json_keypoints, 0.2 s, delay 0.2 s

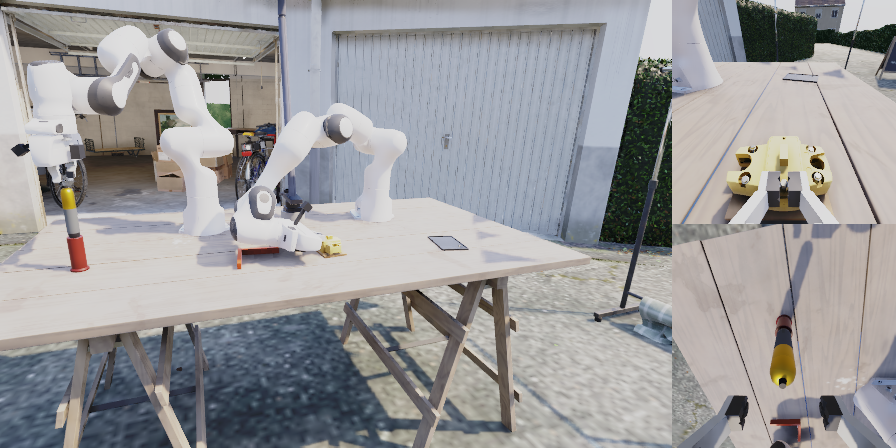R 351 -710 271, 1 -1 -100, -99 16 -1, 60. L 421 -13 59, -9 97 -20, 100 9 -1, 6. Camera 1570 -379 448, -90 33 -28, 34 94 2
{"right": {"points": [350.4, -709.8, 391.0, 390.5, -716.9, 271.3, 311.6, -703.9, 270.8]}, "left": {"points": [432.0, -129.9, 83.5, 433.9, -11.7, 58.9, 407.9, -14.1, 59.2]}}

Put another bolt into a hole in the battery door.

{"right": {"points": [350.4, -709.7, 391.1, 390.4, -716.8, 271.3, 311.5, -703.8, 270.9]}, "left": {"points": [432.1, -129.8, 83.5, 439.4, -11.2, 58.9, 402.5, -14.6, 59.2]}}
